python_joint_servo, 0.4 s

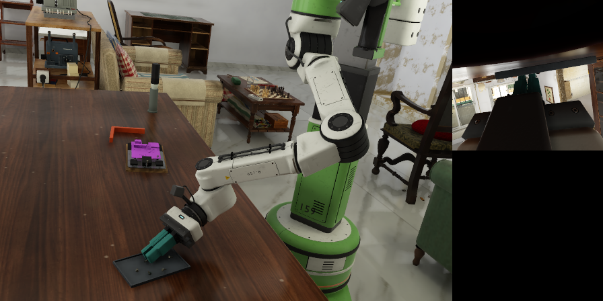R joints -48 72 123 106 12 -52 79, 881 -50 21, 86 -18 -47, 21 98 0, 7. Torso joints 429. Base. Camera 1533 517 629, -79 -49 -36, -56 82 13
arm.servo_j([-0.835, 1.258, 2.152, 1.855, 0.203, -0.904, 1.387])
arm.gripper.move(0.007)
torso.move(0.429)
base.move(0.000, 0.000, 0.000)

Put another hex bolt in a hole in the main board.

arm.servo_j([-0.834, 1.267, 2.148, 1.863, 0.191, -0.907, 1.390])
arm.gripper.move(0.000)
